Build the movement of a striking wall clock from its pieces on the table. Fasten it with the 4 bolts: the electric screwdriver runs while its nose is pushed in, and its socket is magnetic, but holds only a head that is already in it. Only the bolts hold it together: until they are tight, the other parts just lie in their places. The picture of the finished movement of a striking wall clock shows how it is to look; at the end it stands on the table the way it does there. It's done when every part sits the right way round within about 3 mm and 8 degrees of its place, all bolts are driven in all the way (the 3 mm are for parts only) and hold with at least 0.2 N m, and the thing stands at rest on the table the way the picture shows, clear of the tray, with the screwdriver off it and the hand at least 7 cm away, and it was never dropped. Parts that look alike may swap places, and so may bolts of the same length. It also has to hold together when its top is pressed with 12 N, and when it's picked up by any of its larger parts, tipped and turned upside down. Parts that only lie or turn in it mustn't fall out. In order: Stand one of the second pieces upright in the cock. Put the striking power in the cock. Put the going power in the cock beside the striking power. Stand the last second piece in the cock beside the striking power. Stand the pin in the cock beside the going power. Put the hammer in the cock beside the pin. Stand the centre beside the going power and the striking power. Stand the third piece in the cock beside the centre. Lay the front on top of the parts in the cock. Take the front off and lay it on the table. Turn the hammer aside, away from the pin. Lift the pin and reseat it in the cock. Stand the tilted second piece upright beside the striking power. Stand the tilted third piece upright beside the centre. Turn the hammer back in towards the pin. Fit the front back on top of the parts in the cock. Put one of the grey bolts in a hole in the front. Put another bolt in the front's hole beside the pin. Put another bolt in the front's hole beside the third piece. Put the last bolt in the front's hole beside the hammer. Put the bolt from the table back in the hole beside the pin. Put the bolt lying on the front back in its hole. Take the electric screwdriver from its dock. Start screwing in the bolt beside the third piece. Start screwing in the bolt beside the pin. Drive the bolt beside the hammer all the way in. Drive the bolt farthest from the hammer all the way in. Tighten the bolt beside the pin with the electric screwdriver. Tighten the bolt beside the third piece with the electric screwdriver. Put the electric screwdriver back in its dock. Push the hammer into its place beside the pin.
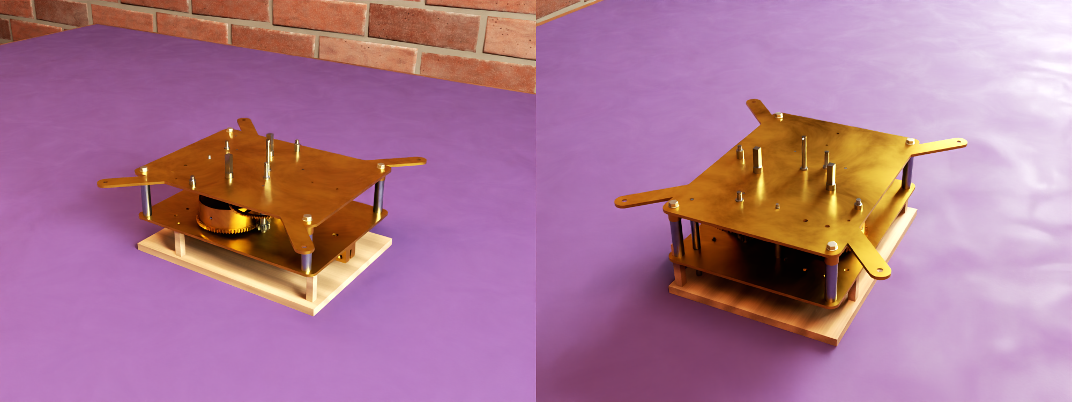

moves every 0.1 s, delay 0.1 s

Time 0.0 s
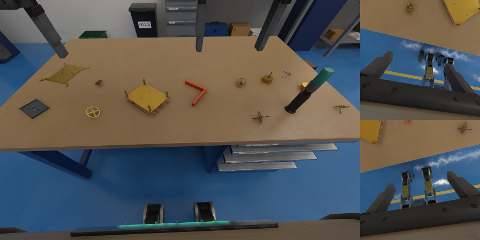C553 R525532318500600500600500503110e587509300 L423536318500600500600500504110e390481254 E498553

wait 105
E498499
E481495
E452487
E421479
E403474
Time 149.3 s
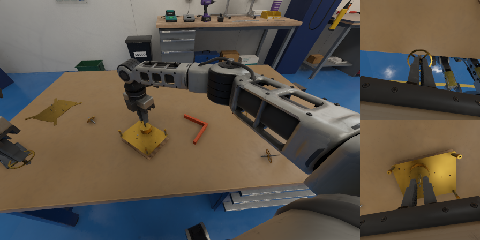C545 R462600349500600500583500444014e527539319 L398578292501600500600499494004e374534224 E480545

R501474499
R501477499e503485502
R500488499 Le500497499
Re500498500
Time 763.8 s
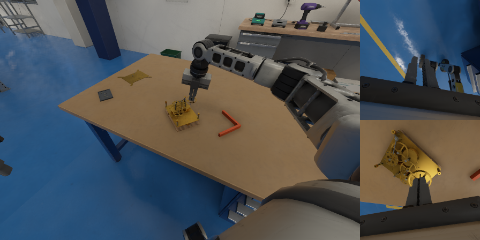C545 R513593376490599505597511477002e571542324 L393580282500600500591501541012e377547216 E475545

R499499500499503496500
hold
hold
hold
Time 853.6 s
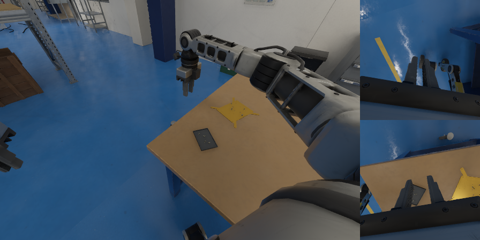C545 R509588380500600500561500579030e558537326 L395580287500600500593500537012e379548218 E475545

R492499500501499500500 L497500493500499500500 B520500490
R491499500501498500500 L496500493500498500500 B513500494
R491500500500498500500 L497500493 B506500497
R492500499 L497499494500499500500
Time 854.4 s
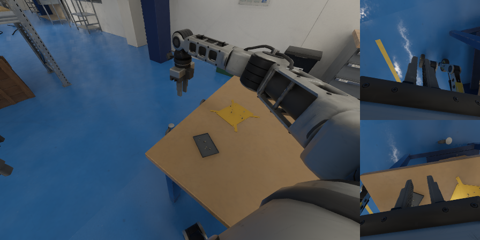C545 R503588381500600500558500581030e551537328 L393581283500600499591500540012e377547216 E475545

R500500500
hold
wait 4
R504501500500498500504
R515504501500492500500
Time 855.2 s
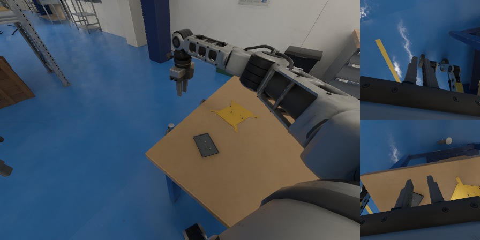C545 R503588381500600500558500581030e551537328 L393581282500600499591500541012e377547216 E475545

R525507501500486500506
R530509500500484500500
R531510499500483500505
R533509499500483500500
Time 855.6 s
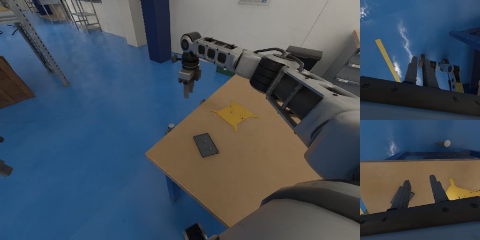C545 R512591381500600500543500590041e559538327 L393581282500600499591500541012e377547216 E475545

R533508500500483500506
R533508502500483500500
R532508502500483500505
R532509502499483500500
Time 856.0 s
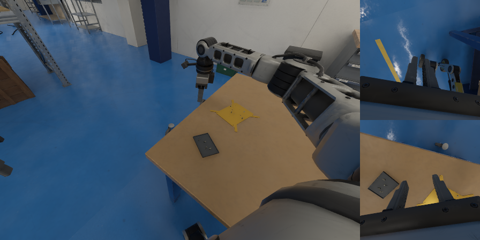C545 R526594381500600501518499598052e571540324 L393581282500600499591500541012e377547216 E475545

R532509501500483500505
R533509501500483500500
R533509500500483500506
R531508500500483500500e518497492
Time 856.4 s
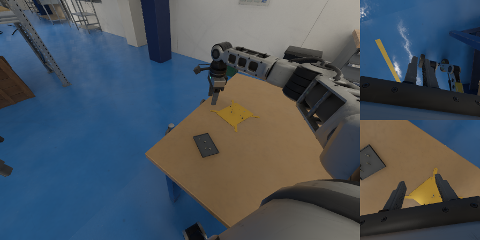C545 R541598382500600500492500600062e579541321 L393581282500600499591500541012e377547216 E475545

R530508499500483500505
R531507500500483500500
R532509501500483500506
R533510501500483500500
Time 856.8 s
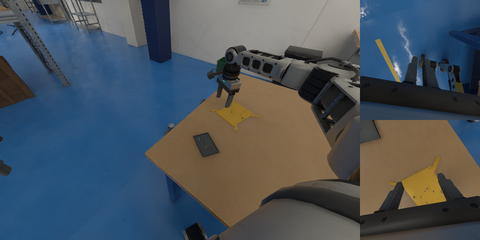C545 R554601382500600500467500594073e587540317 L393580282500600499591500541012e377547216 E475545

R532509501500483500505
R531508502500483500500
R531509501501484500505
R530509500501485500500
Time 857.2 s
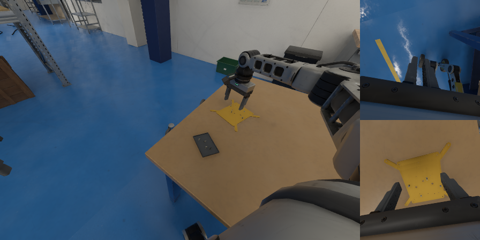C545 R568605382499600500443500582084e591541315 L393580282500600499591500541012e377547216 E475545

R525507499500488500500
R512504500
R503501500500498499500
hold
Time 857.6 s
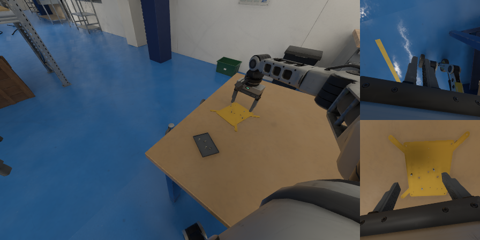C545 R578608382499600500431499572089e594541313 L393580282500600499591500541012e377547216 E475545

hold
hold
hold
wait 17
R500511502
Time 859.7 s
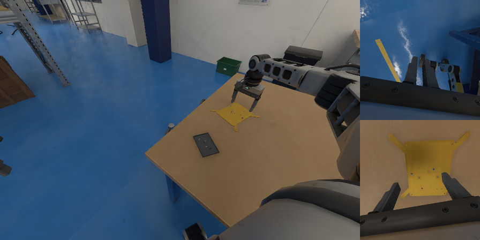C545 R578608382500600501430500571089e594541313 L393580282500600499591500541012e377547216 E475545

R500524504
R500530504
R499529504
R499522503500500500500
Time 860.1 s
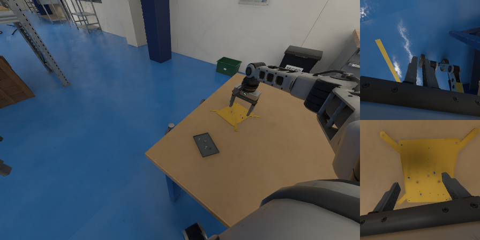C545 R578618383500600500430500571089e590545314 L393580282500600499591500541012e377547216 E475545

R500514502
R500509502
R500509502
R500508501
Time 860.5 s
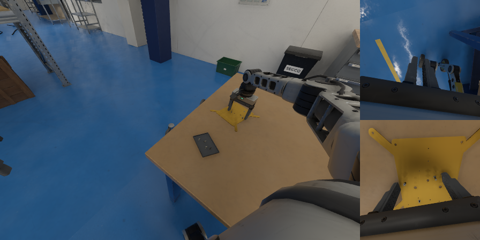C545 R578624385500600500430500571089e586549316 L393580282500600499591500541012e377547216 E475545

R500506500
hold
hold
R500503500500500500460
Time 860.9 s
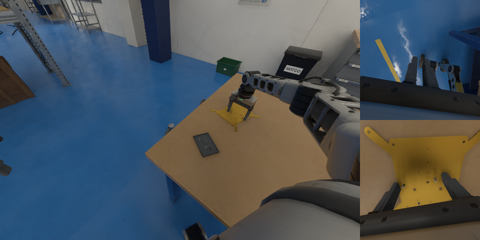C545 R578626385500600500430500571088e584550316 L393580282500600499591500541012e377547216 E475545

R500503500500500500460
R500503500500500500460
R499503500500500500490
R499503500500500500490
R499503500500500500490
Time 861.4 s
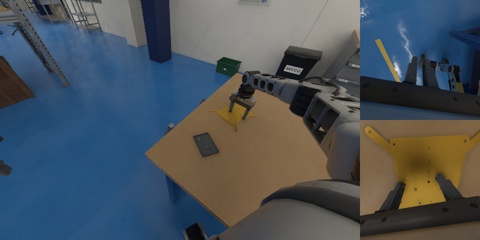C545 R578626385500600500430500572071e584550316 L393580282500600499591500541012e377547216 E475545

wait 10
R499501499
R499498499e503495499
R499493498
R499488498
R500482500
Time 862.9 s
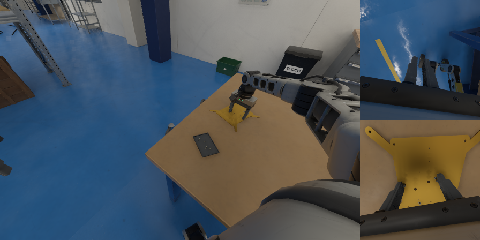C545 R578625384500600500430500572071e585549316 L393580282500600499591500541012e377547216 E475545

R501474501
R502470502
R500471502
R499480501
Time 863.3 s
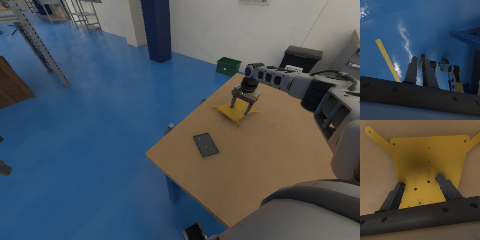C545 R578616384500600500430500572071e589545315 L393580282500600499591500541012e377547216 E475545

R499491501
hold
hold
hold
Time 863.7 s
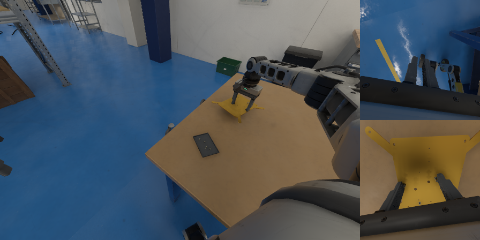C545 R578611385500600500430500572071e590543315 L393580282500600499591500541012e377547216 E475545

hold
hold
hold
hold
hold
hold
hold
R500498500
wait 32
R493492495
R484482487
R475474479
R469471474
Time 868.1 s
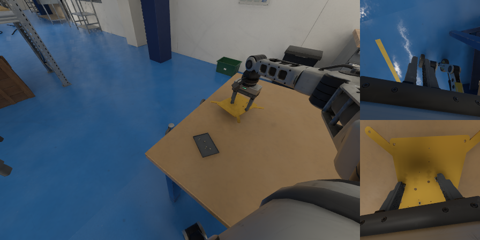C545 R575608382500600500430500572071e592541313 L393580282500600499591500541012e377547216 E475545

R465470471
R464470470e510488493
R464469470
R464468470
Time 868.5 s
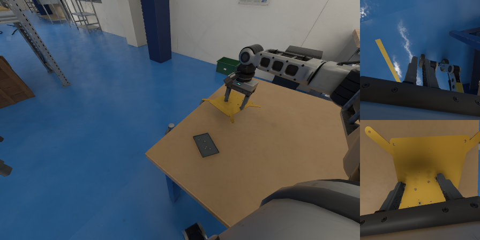C545 R561596370500600501430500572071e599537309 L393580282500600499591500541012e377547216 E475545

R463467472
R463468474
R462470473
R462472471
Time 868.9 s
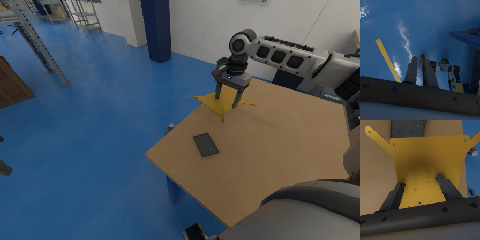C545 R545582358500600500430500572071e598534310 L393580282500600499591500541012e377547216 E475545

R466475473500499501500
R472478478
R482485486
R492493494
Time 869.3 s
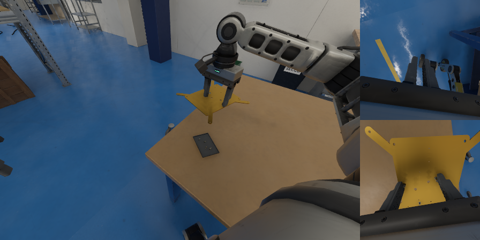C545 R531572346500600500430500571071e593533314 L393580282500600499591500541012e377547216 E475545

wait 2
R500499500
hold
B500500499
R502498499 L501500501 B497500494
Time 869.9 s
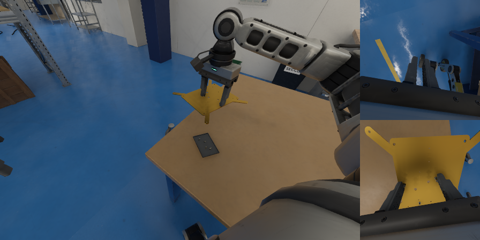C545 R529571345500600500430500571071e592533315 L393580282500600499591500541012e377547216 E475545

R507498498500502500500 L504500506500502500500 B493500484
R514498497501504500500e512495492 L508499511500503500500 B487500473
R519499496501504500500 L511499515500504500500 B483501462
R520498495500504500500 L511499516500505500500 B479501453
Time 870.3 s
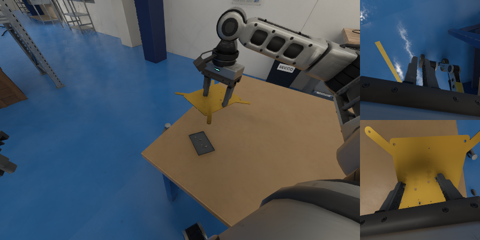C545 R532570344500600500432500573071e595531313 L394580285500600499592500539012e378548219 E475545

R519498495500504500500 L511499516500505500500 B475501445
R519499495500504500500 L511500515500504501500 B471501438
R517499495500504500500 L511500513501503501500 B469502431
R514498495500503500500 L509500511501503500500 B467503427
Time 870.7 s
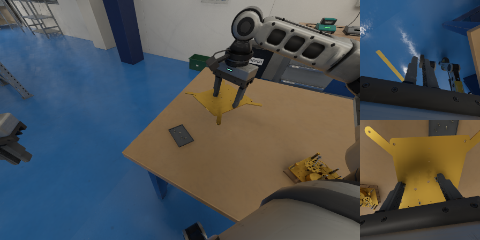C545 R540570342500600500436500577071e601531307 L399580292500600499595500532012e380549227 E475545

R511498496501503500500 L506500509 B466503424
R508498497 L505500506500502500500 B465502422
R506498498500501500500 L504500504 B465502421
L502500502 B465503423
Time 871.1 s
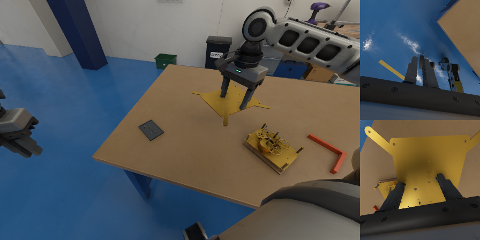C545 R545570341500600500440499580071e605530303 L402580296500600499596500529012e382549232 E475545

R499498500 L499500499 B467503426
R495498501 L497500496 B469502431
R492499502500499500500 L495500495500499500500 B472501437
R490499503500497500500 L494500493500498500500 B475501444
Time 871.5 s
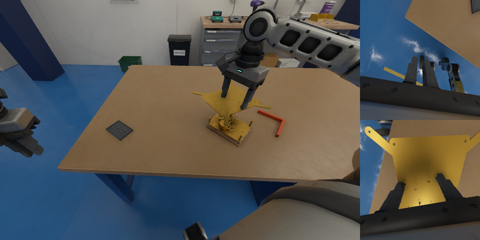C545 R545570341500600500440500580071e605530304 L402580296500600499596501529012e382549232 E475545

R487498503501497500500 L492500490500497500500e495496486 B478501451
R484498504501497500500 L490501487500496500500 B482501461
R482499504500496500500 L489501485500496500500 B487501471
R481499505500496499500 L488501484500496499500 B492500481
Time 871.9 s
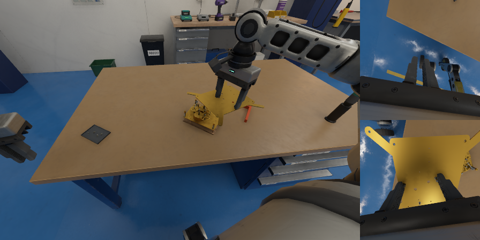C545 R540571342499600500437499577071e601531307 L399581292499600499594501533012e380549227 E475545

R480498506500496499500 L488500483500496499500
R480498505500495500500 L489499483500495500500
R483499504501496501500 L491500486500496500500
R490499502 L494501491500498500500
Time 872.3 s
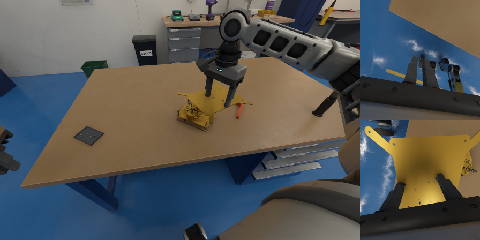C545 R532571344500600499432501573071e594532313 L394580285500600499592500539012e378548219 E475545

R496498500501499500500
L500499499
R499498500500500500500
hold
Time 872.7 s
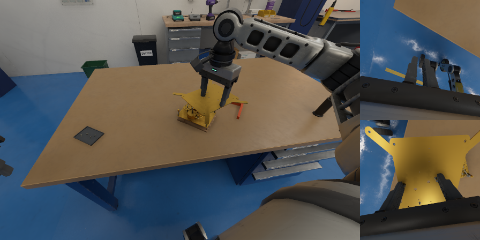C545 R529571345500600500430500571071e592532315 L393581282500600499591500541012e377547216 E475545

hold
R500499500 L499500499
L500500500
hold
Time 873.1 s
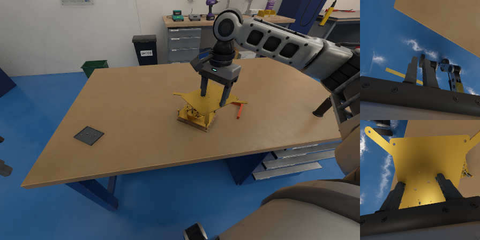C545 R529571345500600500430500572071e592532315 L393580282500600499591500541012e377547216 E475545

R500498500
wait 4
R500499500500501500500
R500500502500507500500
R500501503500512500500
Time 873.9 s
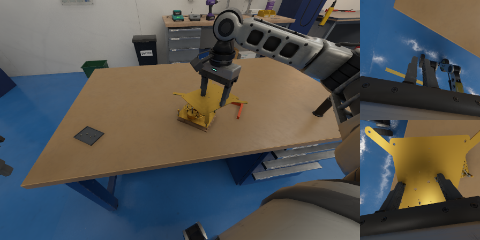C545 R529571345500600500431500572071e592532315 L393581282500600499591500541012e377547216 E475545

R500501504501515500500
R500501505501516500500
R499502506500517500500
R499502506500518500500
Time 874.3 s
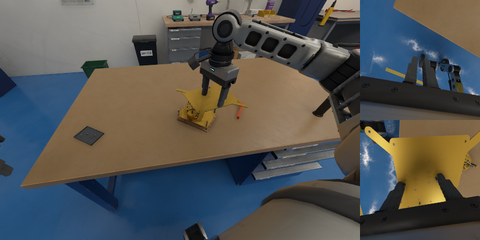C545 R529572347500600500448500585071e592532315 L393581283500600499591500541012e377547216 E475545

R499502506501518500500
R499502506501518500500
R499503505500518500500
R499503505500518500500
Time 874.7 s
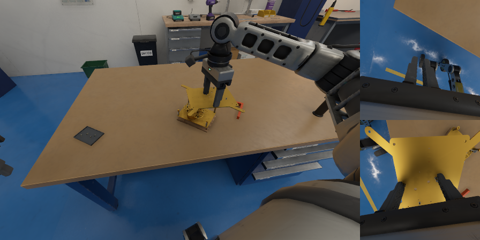C545 R528573349500600500473500596071e590533316 L393581282500600499591500541012e377547216 E475545

R500502505501518500500
R500501506501519500500
R499502506500519500500
R499502506500518500500
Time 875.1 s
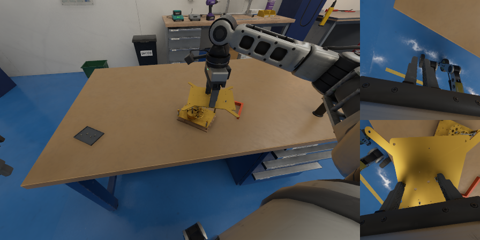C545 R528575352500600501501499600071e589534316 L393581282500600499591500541012e377547216 E475545

R499501506501518500500e499498501
R499501505501518500500
R500501505500518500500
R500501506500518500500
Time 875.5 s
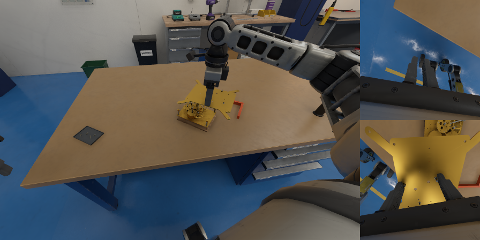C545 R528576354500600501529499596071e588533317 L393580282500600499591500541012e377547216 E475545

R500502506500518500500
R499502506500518500500
R499502506500518500500
R500501505501519500500
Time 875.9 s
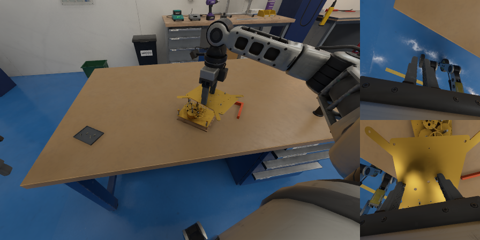C545 R528577357500600500555500584071e587534318 L393580282500600499591500541012e377547216 E475545

R500502505501519500500
R500502505500518500500
R500502505500518500500
R500502505500518500500
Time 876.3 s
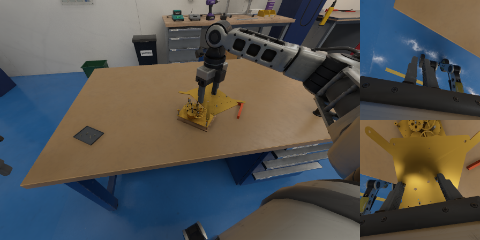C545 R527579359500600500576500565071e586535318 L393580282500600499591500541012e377547216 E475545

R500502505500518500500e497498502
R500503505500518499500
R500502505500518499500
R500503505500518500500
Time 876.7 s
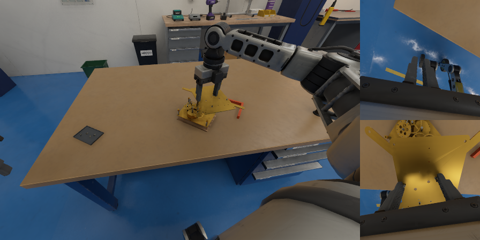C545 R527580362500600501591500541071e585535319 L393580282500600499591500541012e377547216 E475545

R499502506500518500500
R499502506500518500500 L503501501501500500503e500497500
R499501506500519500500 L515503509502502499500e500495505
R499502506500519500500 L528505516504503498506
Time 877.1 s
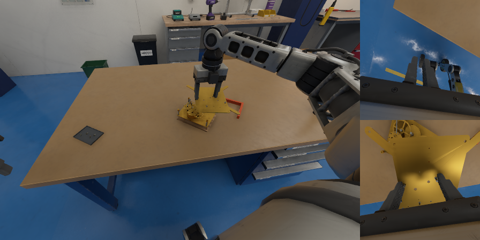C545 R527582364500600500599500514071e583536320 L393580283500600500591500541013e377547216 E475545

R499503505500518500500 L538506522505504497500
R498502505500518500500 L542506524506505496504
R499501505500518500500 L544506525507505496500
R499502505500518500500 L545507525507504497504
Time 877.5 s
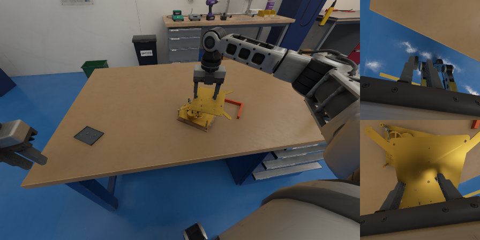C545 R527584367500600500599500485071e581537320 L408583292504600506594494535023e380550224 E475545

R499502505500518500500 L546508527507504497500e514509528
R499501506500518500500 L546508528507505497504
R499501506500518500500 L544507527507505497500
R500501505500518500500 L544507526507505497505
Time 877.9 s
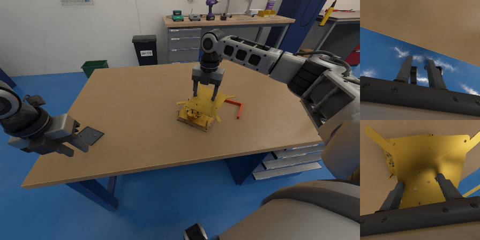C545 R526586369500600500591501458071e580538321 L428587304509598516595486527031e386555237 E475545

R500501505500518500500 L546506527508505497500
R500502505499518500500 L547505527508504497504
R500503505499518500500 L546505527507504498500
R500502505500518500500 L545506526507505498504
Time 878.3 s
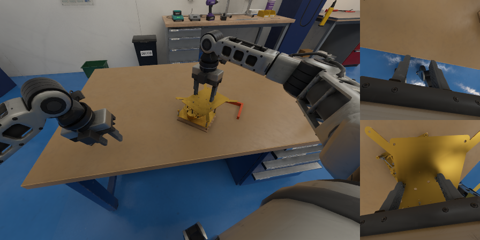C545 R526587372499600500575500434071e578539322 L448589316515595526596480519040e396560249 E475545

R500502505500519500500 L544506526508505498500
R500502505500519500500 L544506525508504498504
R500501505500518500500 L544505526508504497500e528502520
R500501505500518500500 L545505527508504498505
